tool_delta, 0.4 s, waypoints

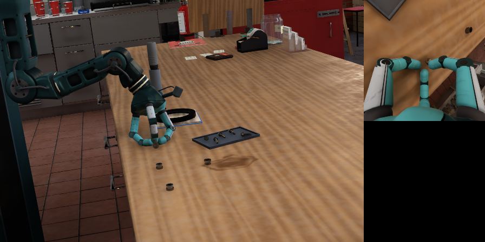R -116 430 1352, 9 85 -51, -78 -26 -56, 15, tips 0 -16 136, 16 9 136, -11 6 135. Base. Camera 1194, -3 27 96, 99 11 0

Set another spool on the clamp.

R503503494512479500514t500494501i503502501m491505502 B500500500
